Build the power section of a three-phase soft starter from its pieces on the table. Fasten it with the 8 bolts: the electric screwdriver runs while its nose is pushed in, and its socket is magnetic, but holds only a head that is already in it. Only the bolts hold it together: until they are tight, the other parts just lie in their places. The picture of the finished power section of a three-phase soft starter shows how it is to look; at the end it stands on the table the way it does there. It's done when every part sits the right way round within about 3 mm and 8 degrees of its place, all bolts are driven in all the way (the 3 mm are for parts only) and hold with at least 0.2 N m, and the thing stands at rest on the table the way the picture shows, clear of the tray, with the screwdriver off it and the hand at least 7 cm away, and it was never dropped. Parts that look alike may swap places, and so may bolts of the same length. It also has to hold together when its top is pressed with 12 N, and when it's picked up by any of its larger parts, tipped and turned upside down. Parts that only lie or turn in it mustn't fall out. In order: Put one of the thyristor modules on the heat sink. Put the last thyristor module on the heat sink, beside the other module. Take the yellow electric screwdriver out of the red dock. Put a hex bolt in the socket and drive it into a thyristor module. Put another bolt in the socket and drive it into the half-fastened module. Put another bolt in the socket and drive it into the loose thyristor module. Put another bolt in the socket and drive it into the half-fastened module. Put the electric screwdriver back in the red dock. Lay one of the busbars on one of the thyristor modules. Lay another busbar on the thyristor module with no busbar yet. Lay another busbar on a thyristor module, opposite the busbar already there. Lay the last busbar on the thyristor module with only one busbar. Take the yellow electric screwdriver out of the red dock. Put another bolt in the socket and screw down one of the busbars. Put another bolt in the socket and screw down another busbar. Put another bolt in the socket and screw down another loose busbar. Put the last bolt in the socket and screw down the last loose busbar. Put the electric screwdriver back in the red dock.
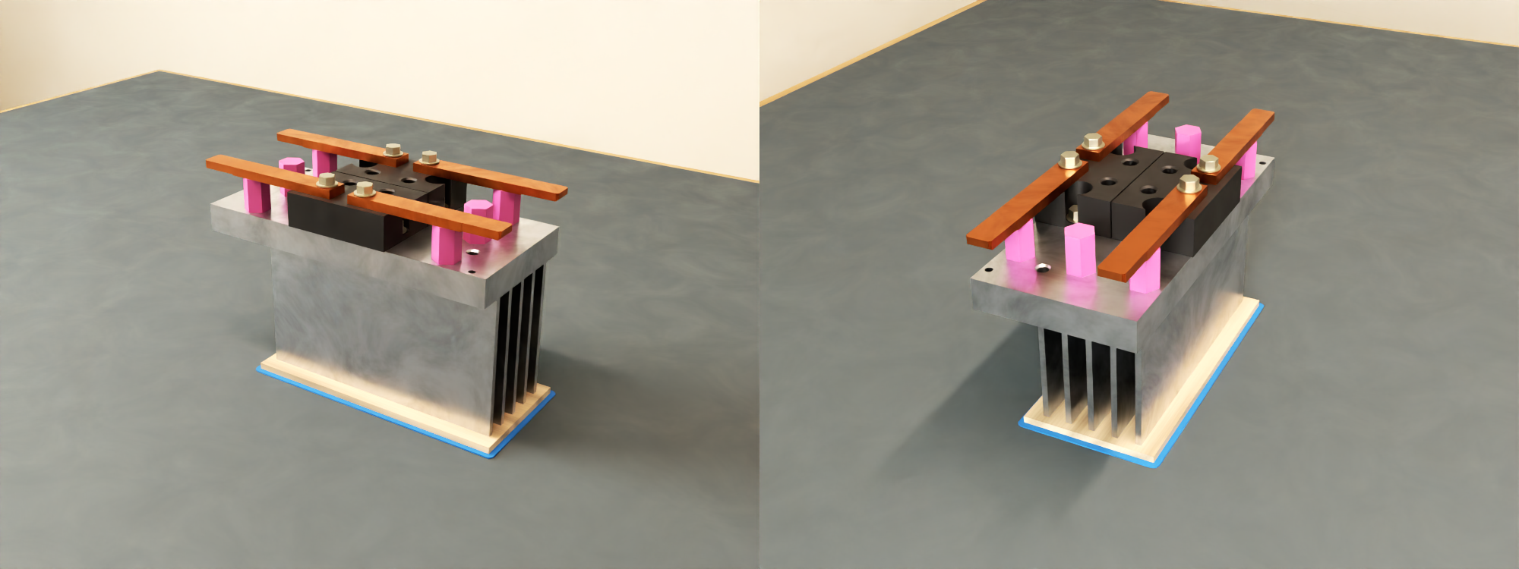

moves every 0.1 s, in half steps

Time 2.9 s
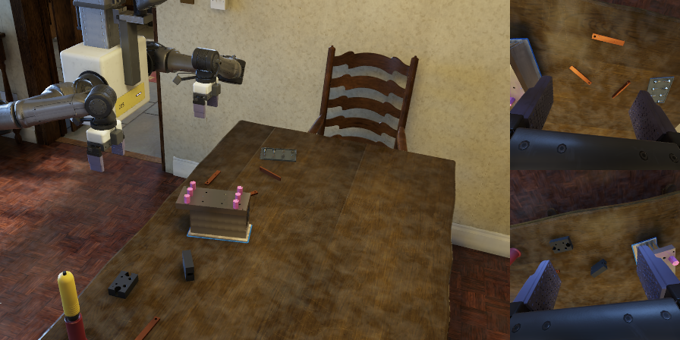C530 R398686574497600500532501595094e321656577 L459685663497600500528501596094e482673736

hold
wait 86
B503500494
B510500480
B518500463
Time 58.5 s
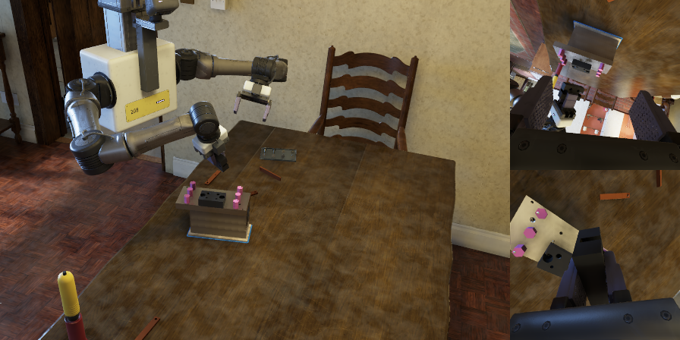C530 R475695605514589543569460561024e391678573 L497689666473574439596523485094e527683768

R525506587517478487500 L466492475489526503500
R527508598517476487500 L480494483495516501500
R527506595519476488500e538524518 L491498492497508501500
R524502584516480489500
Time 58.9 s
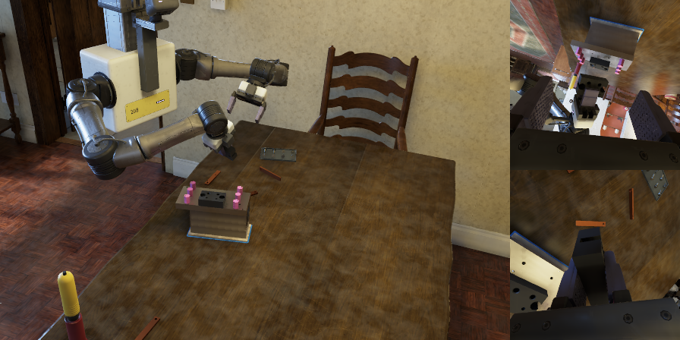C530 R480696624513582556555447565024e398684576 L492688663464571439593523472094e528685763

R521498573515482490500 L500500500
R521492573515482490500
R524488580516480489500
R521484578514480488500
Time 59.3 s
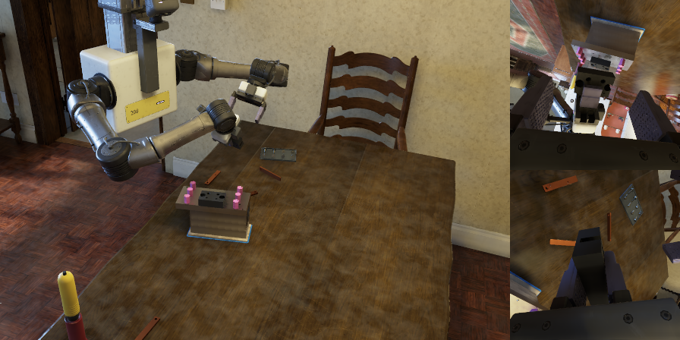C530 R484695639510574566541437565024e407687581 L492688663464570439593523472094e528686763

R515486560512484491500
R507492535508492495500
R503496514
hold
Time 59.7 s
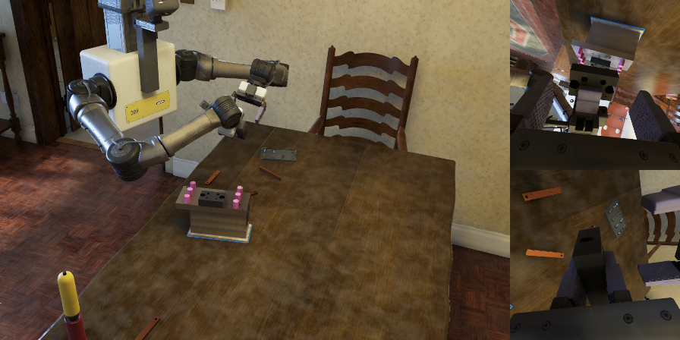C530 R486693648508570571534431564024e411689584 L492688663464570439593523472094e528686763

hold
hold
hold
hold
R500500500
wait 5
L496500488
L490502470
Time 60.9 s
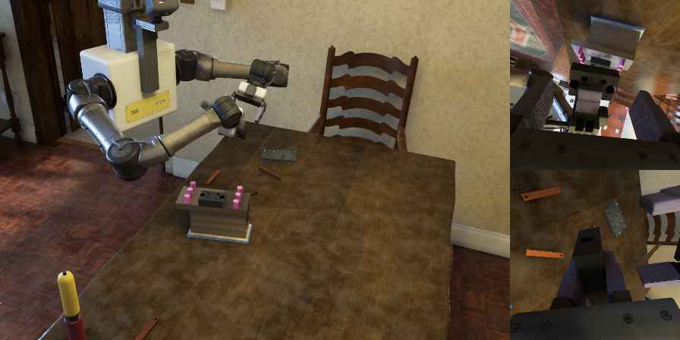C530 R486693648509570571534431564024e411689584 L492688661464570439593523472094e528686762

L485504456
L484508453
L486512461
L487518471
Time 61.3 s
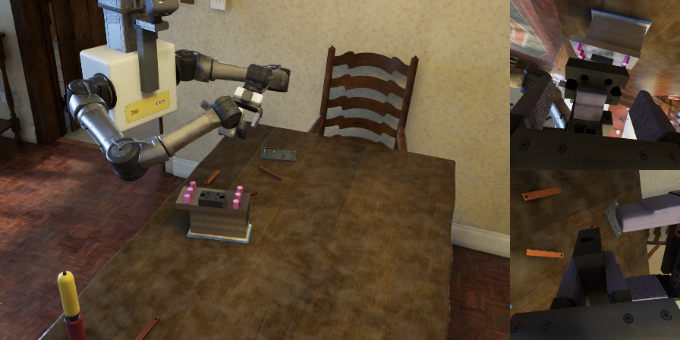C530 R486693648509570571534431564024e411689584 L489690653464570439593523472094e528687753

L487522478
L487522478
L488520481
L490520482
